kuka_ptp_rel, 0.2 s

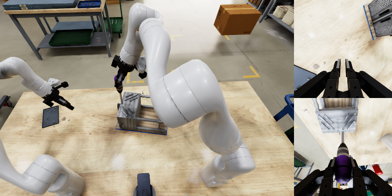R joints 88 35 82 84 -58 82 -110, 419 90 342, 9 40 -91, -97 24 0, 33. L joints -64 44 -59 105 18 54 35, 440 402 142, 1 -39 -92, -57 -76 32, 12. Camera -84 -5 821, 63 -4 -77, -7 -100 0

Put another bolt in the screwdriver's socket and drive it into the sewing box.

R: PTP_REL {A1 0.60, A2 0.91, A3 0.29, A4 -0.26, A5 0.59, A6 -0.10, A7 -1.51}
R: GRIP(21.8)
L: PTP_REL {A1 2.21, A2 -2.71, A3 7.48, A4 0.85, A5 1.57, A6 -2.96, A7 -8.70}
